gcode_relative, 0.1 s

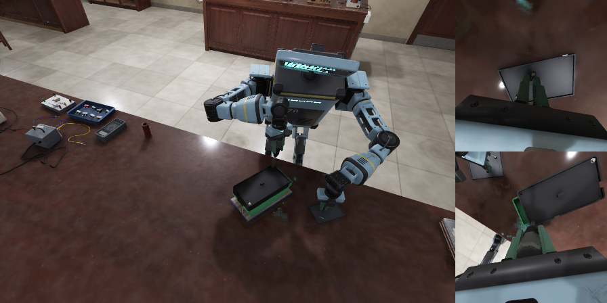R 455 -127 247, 18 11 -98, 54 -84 1, 29. L 592 129 22, 0 1 -100, 1 100 1, 9. Base. Camera 1240 -264 1009, -69 -9 -72, -14 99 1

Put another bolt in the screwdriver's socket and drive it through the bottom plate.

T1 G91 G1 X0.0 Y0.0 Z0.0 A0.0 B0.0 C0.0 S19.0
T2 G91 G1 X-0.5 Y1.0 Z-0.8 A0.0 B0.0 C0.0 S9.4
